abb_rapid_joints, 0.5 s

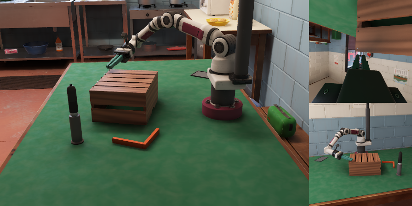R joints 48 70 55 29 115 16, 484 -200 920, 50 82 -27, -85 53 4, 6. Camera 329 1348 1376, -3 -92 -39, -100 4 -2
MoveAbsJ [47.9,70.4,54.6,29.4,114.7,15.7], vmax, fine, tool0;
g_MoveTo 6.0;

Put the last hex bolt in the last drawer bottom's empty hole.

MoveAbsJ [47.7,69.2,55.8,29.4,112.8,16.1], vmax, fine, tool0;
g_MoveTo 0.0;
